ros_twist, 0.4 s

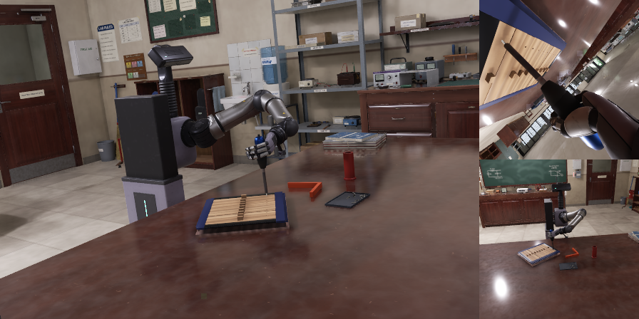R -127 -538 181, -68 70 -23, -70 -71 -11, 0, tips 13 40 102, 18 48 103, 4 36 103, -10 40 101. Base. Camera -1496 -1586 526, 76 61 -20, 60 -79 -11

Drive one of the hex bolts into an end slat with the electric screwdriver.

twist: {linear: {x: 0.002, y: -0.002, z: -0.006}, angular: {x: 0.00, y: 0.00, z: 0.00}}
gripper: {position: 0.000}
thumb: {thumb_x: 0.000, thumb_y: 0.000, thumb_z: 0.000}
index: {index_x: 0.000, index_y: 0.000, index_z: 0.000}
middle: {middle_x: 0.000, middle_y: 0.000, middle_z: 0.000}
ring: {ring_x: 0.000, ring_y: 0.000, ring_z: 0.000}
cmd_vel: {linear: {x: 0.000, y: 0.000}, angular: {z: 0.000}}
